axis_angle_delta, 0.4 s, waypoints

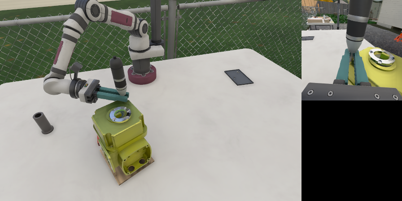R 423 -126 208, 36 92 -14, 93 -36 -2, 10. Camera 866 -125 561, -74 15 -65, 22 97 -4

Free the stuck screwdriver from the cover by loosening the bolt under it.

position: 0.1 -0.2 0.0; rotation: -0.58 -0.79 -0.20 1.4; gripper: 0.0
